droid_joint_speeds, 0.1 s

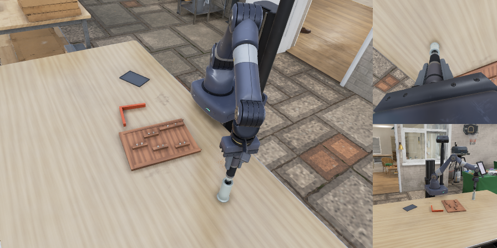R joints -57 48 62 0 70 -13, 366 465 957, 0 0 -100, 94 -34 0, 30. Torso joints 500. Base. Camera 844 817 1641, -44 -59 -68, -84 54 8

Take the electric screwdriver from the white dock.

[0.02, -0.17, -0.25, 0.00, 0.42, -0.01, 0.99, 0.000, 0.000, 0.000, 0.00]
